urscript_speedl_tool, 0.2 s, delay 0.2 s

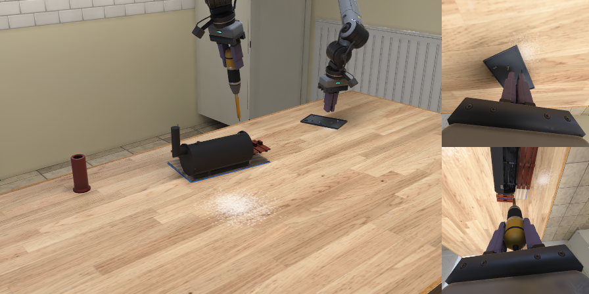R 32 340 1476, 20 96 20, -71 0 70, 35. L 387 578 1783, -6 99 14, -93 0 -37, 8. Base. Camera 647, 0 38 93, 100 1 0

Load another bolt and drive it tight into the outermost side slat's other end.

speedl(in_tool([0.186, 0.153, -0.027, 0.04, 0.25, 0.16]), a=5) # right
rq_move(255) # right
speedl(in_tool([0.007, -0.004, 0.055, 0.00, 0.00, 0.00]), a=5) # left
rq_move(231) # left
set_base([0.000, 0.000, 0.00])
